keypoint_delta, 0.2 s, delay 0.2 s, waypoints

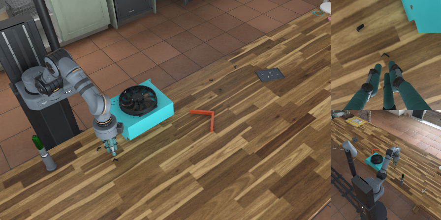R -285 1110 815, 0 100 0, 58 0 81, 20. Base. Camera 1205, -3 72 69, 100 4 0

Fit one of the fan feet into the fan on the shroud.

R494515501488501515513501486 B500501500
